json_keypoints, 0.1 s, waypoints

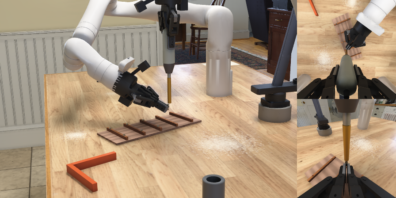R 365 -23 70, -76 44 -48, 50 87 0, 2. L 340 -8 267, 0 0 -100, 4 -100 0, 36. Camera 678 1230 450, -21 -94 -27, -97 22 -3
{"right": {"points": [456.5, -75.2, 127.9, 359.9, -32.2, 70.1, 370.9, -13.1, 70.1]}, "left": {"points": [339.4, -7.9, 386.7, 340.6, -36.0, 266.8, 338.4, 19.6, 266.7]}}

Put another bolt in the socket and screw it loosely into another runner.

{"right": {"points": [455.6, -74.8, 129.5, 359.9, -31.8, 70.4, 370.5, -13.4, 70.4]}, "left": {"points": [342.9, -10.0, 382.2, 344.4, -33.2, 262.3, 342.0, 12.5, 262.2]}}
